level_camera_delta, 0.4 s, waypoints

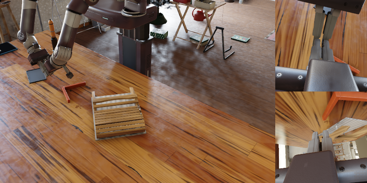R -456 702 1145, 51 72 -48, 68 0 73, 9. L -440 683 1133, -52 71 47, 67 0 74, 6. Base. Camera 825, 0 58 81, 100 0 0

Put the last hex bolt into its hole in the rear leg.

R470497586540497521501 L571492457510471474494 B500500500
